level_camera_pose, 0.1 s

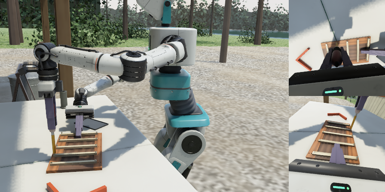R -276 474 1077, 14 46 -88, -99 0 -15, 0. L -325 357 908, 2 100 0, -16 0 99, 30. Base. Camera 1257, 1 26 97, 100 -2 0
R431619519514546412401500485000 L419589477502600500484500599030 B500500500

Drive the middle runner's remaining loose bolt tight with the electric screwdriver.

R431623520514550414401501485000 L418587480502600500484500599000
